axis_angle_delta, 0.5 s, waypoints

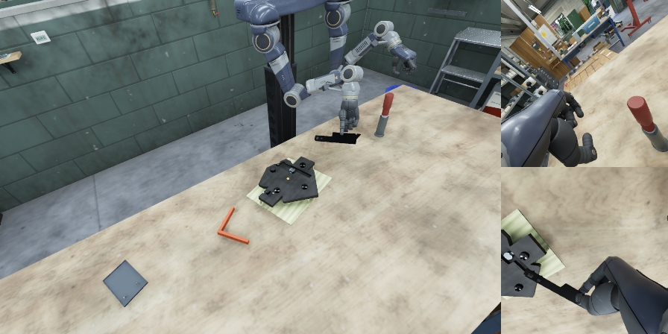R 504 -133 194, 57 -70 -43, -18 41 -89, 0, tips 16 40 124, 17 51 125, 6 45 63, -10 43 56, -22 42 51. L 439 302 279, 25 0 -97, -97 0 -25, 17, tips 17 -24 107, 17 -69 108, 6 -43 74, -10 -40 66, -21 -39 60. Base. Camera 1061 -827 829, -67 30 -68, 51 85 -12

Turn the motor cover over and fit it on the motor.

right position: 5.9 5.0 -11.6; rotation: 0.41 0.21 -0.89 22.5; thumb: 0.5 1.4 -0.5; index: 0.2 -1.3 -0.5; middle: 0.0 0.0 0.0; ring: 0.0 0.0 0.0; little: 0.1 0.0 0.0
left position: 0.0 0.0 0.0; thumb: -0.1 0.0 0.0; index: 0.0 0.0 0.0; middle: 0.0 0.0 0.0; ring: 0.0 0.0 0.0; little: 0.1 0.0 -0.1
base: 0.0 0.0 0.0
